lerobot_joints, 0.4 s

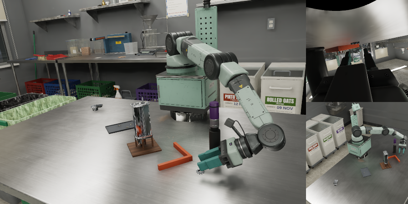R joints -49 95 -1 35 -50 95 -41, 480 250 40, 27 -87 -41, 96 29 0, 41. Camera 1164 505 480, -81 -50 -29, -50 86 -9
{"j1.pos": -48.9, "j2.pos": 95.0, "j3.pos": -1.4, "j4.pos": 35.0, "j5.pos": -50.0, "j6.pos": 95.4, "j7.pos": -41.3, "grip.pos": 43}

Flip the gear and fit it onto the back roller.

{"j1.pos": -48.5, "j2.pos": 97.8, "j3.pos": -1.6, "j4.pos": 31.7, "j5.pos": -50.0, "j6.pos": 95.4, "j7.pos": -41.9, "grip.pos": 43}
